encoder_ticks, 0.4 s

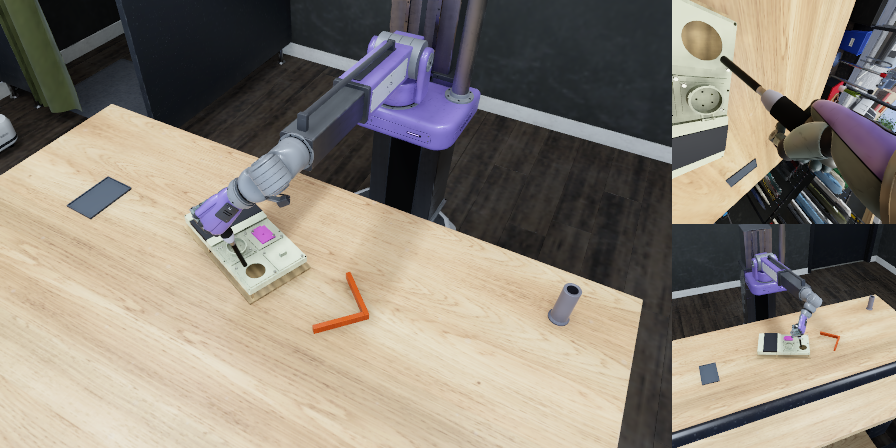R joints -4 97 250 -46 -79 -26, 814 -111 194, -27 -85 -46, 88 -2 -47, 0, tips 36 65 102, 19 31 74, 5 29 74, -8 26 69, -19 28 65. Torso joints 520. Base. Camera 1409 559 1021, -61 -35 -71, -50 87 1
2001,3153,250,1520,1149,1747,0,36,65,102,19,31,74,5,29,74,-8,26,69,-19,28,65,520,0,0,2048

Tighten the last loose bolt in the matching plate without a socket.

2005,3142,273,1465,1094,1798,0,34,68,100,19,31,54,5,29,74,-8,26,68,-17,29,64,520,0,0,2048
